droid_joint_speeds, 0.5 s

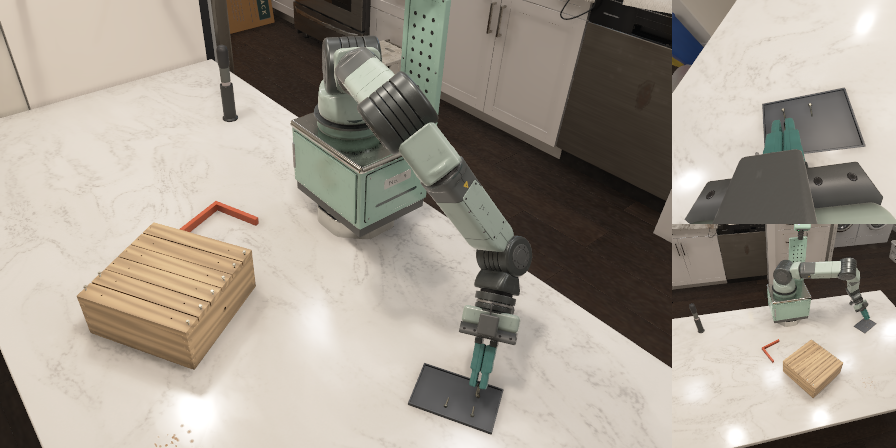R joints -59 74 36 97 -123 63 146, 166 541 45, 59 41 -70, 50 -86 -8, 6. Camera 762 914 913, -48 -62 -62, -79 61 0

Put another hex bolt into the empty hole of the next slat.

[0.28, -0.39, -0.06, 0.34, 0.40, -0.09, -0.59, 1.00]
